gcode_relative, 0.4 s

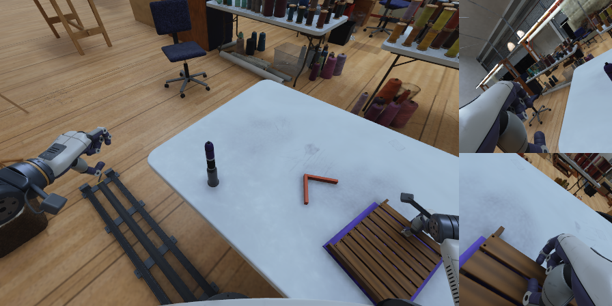R 331 -614 33, 3 2 -100, 52 -86 0, 15, tips 17 26 107, 17 67 108, 6 45 63, -10 43 56, -22 42 51. L 469 300 301, 54 -20 -82, -77 28 -57, 27, tips 16 -18 106, 16 -76 107, 6 -43 75, -10 -40 66, -21 -39 59. Base. Head -3 49. Camera 127 -3 685, 65 -3 -76, -5 -100 0

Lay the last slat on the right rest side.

T1 M100 (thumb) -0.2 -4.0 1.4
T1 M100 (index) -0.9 5.9 2.8
T1 M100 (middle) 0.0 0.3 -1.2
